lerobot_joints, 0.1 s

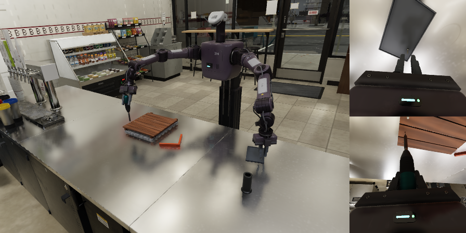R joints 93 30 -103 41 -49 19 81, 776 -265 210, 49 29 -82, -50 86 0, 36. L joints 78 55 -106 32 -69 19 120, 486 617 42, 0 0 -100, -75 66 0, 16. Torso joints 720. Base. Camera 1479 1051 751, -60 -68 -42, -73 68 -6
{"right_j1.pos": 92.8, "right_j2.pos": 29.9, "right_j3.pos": -102.7, "right_j4.pos": 41.4, "right_j5.pos": -49.2, "right_j6.pos": 18.8, "right_j7.pos": 80.6, "right_grip.pos": 33, "left_j1.pos": 77.6, "left_j2.pos": 55.1, "left_j3.pos": -106.4, "left_j4.pos": 31.8, "left_j5.pos": -68.9, "left_j6.pos": 18.5, "left_j7.pos": 119.6, "left_grip.pos": 15, "t1.pos": 720.4, "forward.pos": 0.0, "left.pos": 0.0, "turn_left.pos": 0.0}

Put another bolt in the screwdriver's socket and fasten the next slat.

{"right_j1.pos": 92.9, "right_j2.pos": 29.9, "right_j3.pos": -102.7, "right_j4.pos": 41.4, "right_j5.pos": -49.4, "right_j6.pos": 18.9, "right_j7.pos": 80.7, "right_grip.pos": 24, "left_j1.pos": 77.5, "left_j2.pos": 54.7, "left_j3.pos": -106.5, "left_j4.pos": 31.4, "left_j5.pos": -68.9, "left_j6.pos": 18.6, "left_j7.pos": 119.6, "left_grip.pos": 9, "t1.pos": 719.6, "forward.pos": -0.1, "left.pos": 0.0, "turn_left.pos": 0.0}
